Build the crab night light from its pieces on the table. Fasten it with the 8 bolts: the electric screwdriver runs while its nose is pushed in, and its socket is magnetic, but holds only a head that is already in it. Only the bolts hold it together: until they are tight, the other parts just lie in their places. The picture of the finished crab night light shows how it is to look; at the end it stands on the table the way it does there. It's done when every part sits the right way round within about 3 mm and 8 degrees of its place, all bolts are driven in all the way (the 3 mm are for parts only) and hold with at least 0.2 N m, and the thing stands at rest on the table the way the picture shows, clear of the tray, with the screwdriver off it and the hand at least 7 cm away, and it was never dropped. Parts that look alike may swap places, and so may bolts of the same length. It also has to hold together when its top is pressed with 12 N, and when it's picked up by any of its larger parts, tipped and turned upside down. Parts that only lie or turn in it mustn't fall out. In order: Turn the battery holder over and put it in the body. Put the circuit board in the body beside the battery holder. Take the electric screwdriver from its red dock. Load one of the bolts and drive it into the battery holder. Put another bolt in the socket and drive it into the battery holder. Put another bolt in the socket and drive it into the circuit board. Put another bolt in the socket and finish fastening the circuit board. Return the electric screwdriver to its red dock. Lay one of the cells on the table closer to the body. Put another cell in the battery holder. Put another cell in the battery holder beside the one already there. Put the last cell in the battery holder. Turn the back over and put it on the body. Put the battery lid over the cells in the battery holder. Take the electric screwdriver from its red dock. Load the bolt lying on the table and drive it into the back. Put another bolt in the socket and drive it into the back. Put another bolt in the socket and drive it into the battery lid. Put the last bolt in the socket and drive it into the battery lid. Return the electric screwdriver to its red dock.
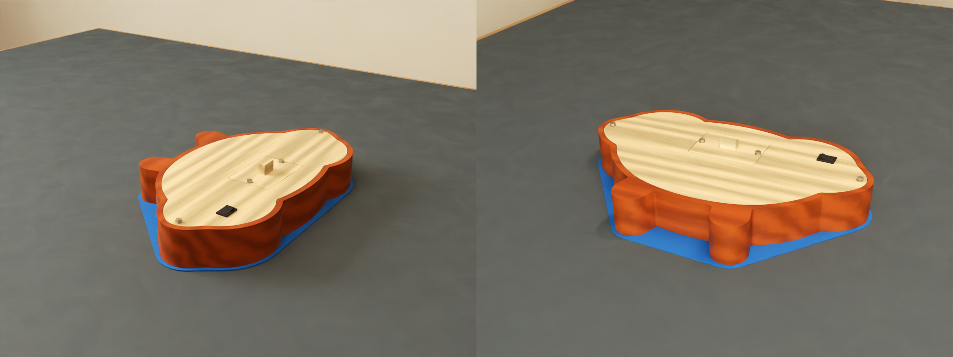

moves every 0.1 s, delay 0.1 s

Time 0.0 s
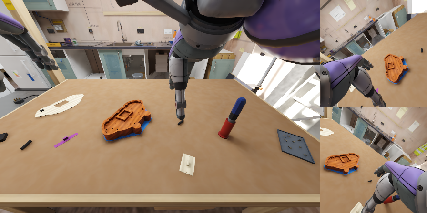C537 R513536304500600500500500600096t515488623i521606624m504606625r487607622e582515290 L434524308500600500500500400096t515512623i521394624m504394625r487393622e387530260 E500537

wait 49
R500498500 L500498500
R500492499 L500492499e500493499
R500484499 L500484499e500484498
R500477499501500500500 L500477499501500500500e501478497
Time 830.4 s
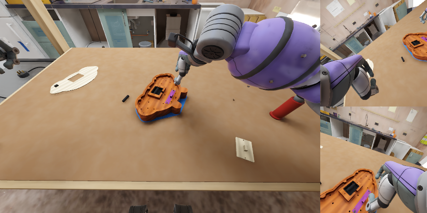C550 R518562339474596508511494599031t516515607i516578608m507543574r490540566e596537283 L410538306500600500494500400004t517467605i518439606m506457571r490460564e374524224 E500550

R537477488500485494500 L482510488500482500500m500500502
R537477488500485495500 L482510487500482500500m500500502
R537478487500485495500 L483509487500482500500m500500502
R537478487500484494500 L483510488499482501500e502501487
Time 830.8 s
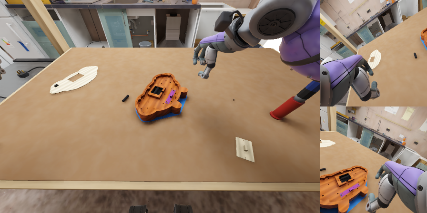C550 R536549337480598504487494599031t516515607i516578608m507543574r490540566e612529275 L404539303500600501522501402011t517471606i517434608m506457573r490460566e378520216 E500550

R536479487500484494500e518489474 L483510489499482501500
R536479486500485494500 L482509489500482500500e502500488
R535478486500485495500 L481508487500482500500
R536479487500485495500 L481510487500482500500
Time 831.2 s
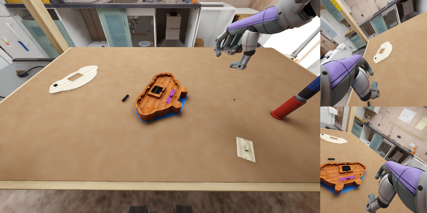C550 R551539331487599501467495594031t516515607i516578608m507543574r490540566e620523263 L397542298500600500545500411011t518471606i517434608m506457574r490460566e379518209 E500550

R537478488500485494500 L481512487500482500500
R533481489500486494500 L482513487500482500500
R529483490500487495500 L482515487499482500500
R523487492500490496500 L481516487499482501500e501500493
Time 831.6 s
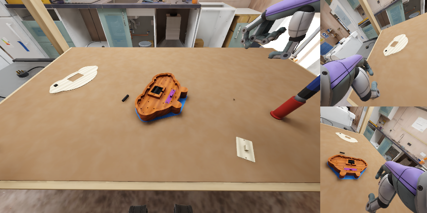C550 R567530326495600500446497584031t516515607i516578608m507543574r490540566e623521256 L389547292500600501567501426011t518471606i517434608m506457574r490460566e380517204 E500550

R514492494500494497500 L482515487500482501500
R507496497 L482515488500482500500
L482516488500482500500
R500500500500500500500 L482515488500482500500
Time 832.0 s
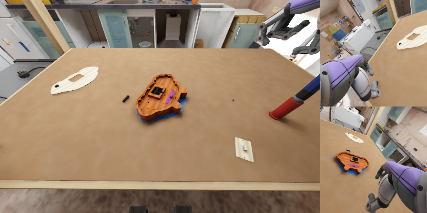C550 R573530319500600500436500577031t516515607i516578608m507543574r490540566e621524250 L378559284500600500586500449011t518471606i517434608m506457574r490460566e378521199 E500550

L482516488500482500500
R500500500 L482516488500482501500
L483516487499482501500
L483515487499482500500
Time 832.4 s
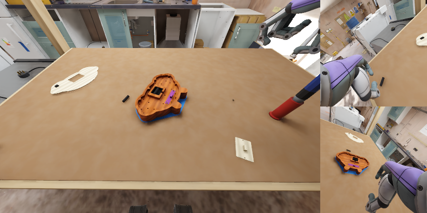C550 R573529319500600500436500577031t516515607i516578608m507543574r490540566e622524250 L370566279500600501597501475011t518471606i517434608m506457574r490460566e378520198 E500550

L482515488500482500500
L482515488500482500500e499503503
L482515488500482500500
L482515489500482500500
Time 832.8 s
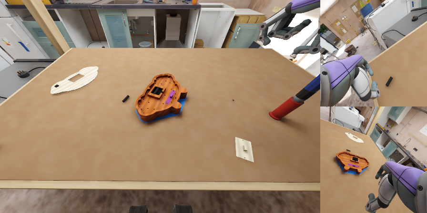C550 R573529319500600500436500577031t516515607i516578608m507543574r490540566e621524250 L362572273500600500600500502011t518471606i517434608m506457574r490460566e378520198 E500550

L482515488500482501500
L482515488500482501500
L483515489500483500500
L488516491500487500500
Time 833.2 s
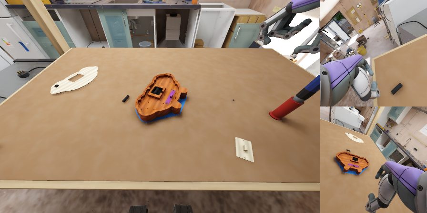C550 R573529319500600500436500577031t516515607i516578608m507543574r490540566e621524250 L354579268499600500596500529011t518471606i517434608m506457574r490460566e377520200 E500550

L494516494499492500500
L497517497
L499516499
L500510499
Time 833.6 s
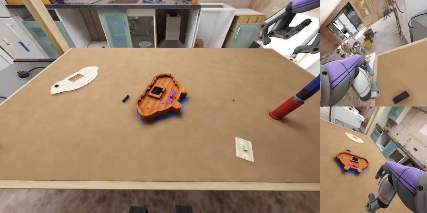C550 R573529319500600500436500577031t516515607i516578608m507543574r490540566e621524250 L350586265500600499591500542011t518471606i517434608m506457574r490460566e377520203 E500550

hold
hold
hold
hold
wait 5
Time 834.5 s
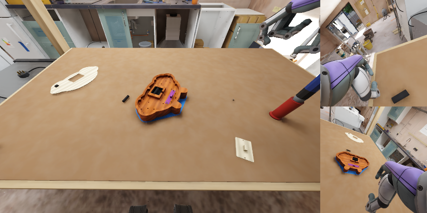C550 R573529319500600500436500577031t516515607i516578608m507543574r490540566e621524250 L350588265500600499591501542011t518471606i517434608m506457574r490460566e377521203 E500550

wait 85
R498500501498500501500i500501500 L502499503t500501500i500499499
R496501503496502502500 L505499508
R493502505493504503500 L509497515
R490503507490506504500 L512496521e496510518
R488503509488507506500 L514495524
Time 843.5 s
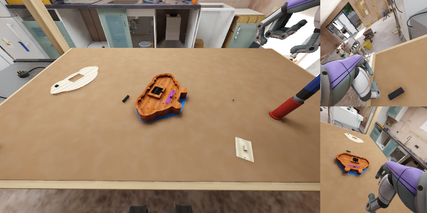C550 R572530320497600494439503579031t516515607i516579608m507543574r490540566e620524253 L352588269500600500591501542012t518472606i517433607m506457574r490460566e376521206 E500550

R486504510487508507500 L515494525
R486504510487508507500 L511498519
R486505510486508507500 L507506512501500500500
R487504510487508506500 L503512506
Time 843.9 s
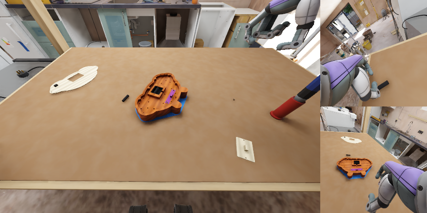C550 R568527327486596476446513583031t516515607i516579608m507543574r490540566e618520266 L361582280500600499590501543012t518472606i517433607m506457574r490460566e377521217 E500550

R487505510487508506500 L501513502
R486505511486509507500e490498514 L500510500
R487506512486509507500 L499505500
R487505511487508507500
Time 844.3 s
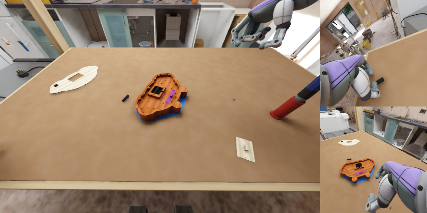C550 R561529331473587459455526585031t516515607i516579608m507543574r490540566e614520273 L361587281500600500590500543012t518472606i517433607m506457574r490460566e377522219 E500550

R487506510487508507500
R486507510487508507500
R486507509487508507500
R486506509486508507500
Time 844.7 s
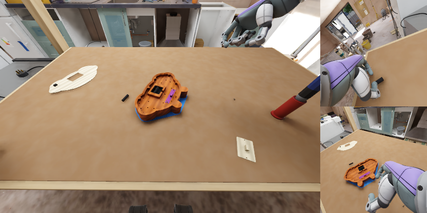C550 R555530335458574447462540584031t516515607i516579608m507543574r490540566e609520278 L361586281500600500590500543012t518472606i517433607m506457574r490460566e377522218 E500550

R486505509486509507500
R486506510487509507500
R486507510487508507500
R487506509486508507500
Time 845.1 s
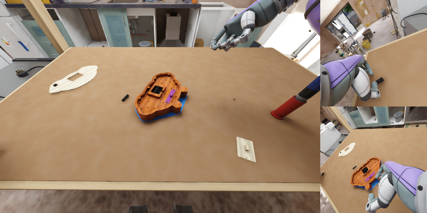C550 R548532338444556439468553578031t516515607i516579608m507543574r490540566e604523283 L361586281500600500590500543012t518472606i517433607m506457574r490460566e377522218 E500550

R486507508486508506500
R486507508486508507500
R485506509487509507500
R485506509487509507500
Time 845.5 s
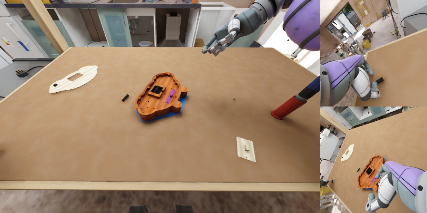C550 R542534341434540436471564571031t516515607i516579608m507543574r490540566e600526286 L361586281500600500590500543012t518472606i517433607m506457574r490460566e377522218 E500550

R486506508486508507500
R487507507486508507500e494506503
R486506507486509507500
R485506507486509507500
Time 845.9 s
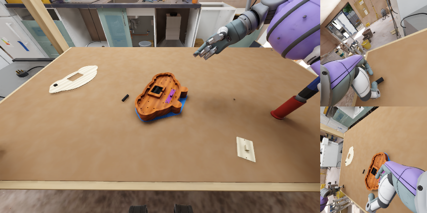C550 R535537346422516440472576558031t516515607i516579608m507543574r490540566e597530289 L361586281500600500590500543012t518472606i517433607m506457574r490460566e377522219 E500550

R484507508486509507500
R486505508488508506500
R488505507489507506500
R490504505490506505500
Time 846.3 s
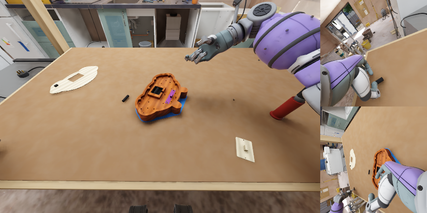C550 R528540349414497449470584545031t516515607i516579608m507543574r490540566e595535290 L361588281500600500590500543012t518472606i517433607m506457574r490460566e377522219 E500550

R493503504493504503500
R495502502496503502500
hold
hold
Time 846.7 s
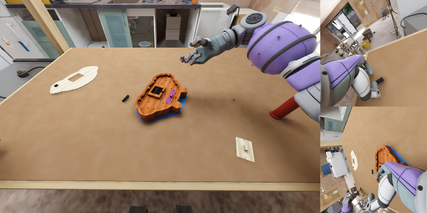C550 R524541351411487456468587538031t516515607i516579608m507543574r490540566e594538290 L361588281500600500590500543012t518472606i517433607m506457574r490460566e377522219 E500550

hold
hold
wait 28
L501504500
L502509500
